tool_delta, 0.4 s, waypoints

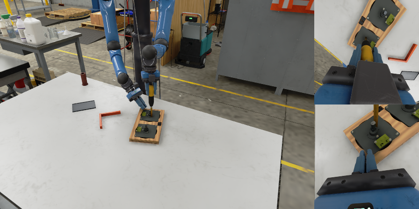R -81 750 1104, 60 66 -46, -60 -1 -80, 7. L -30 592 1016, 4 99 -15, -97 0 -24, 31. Base. Camera 791, 0 55 83, 100 -1 0

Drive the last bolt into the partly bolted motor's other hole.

R496499503500499500501 L500500504500499500469 B500500500
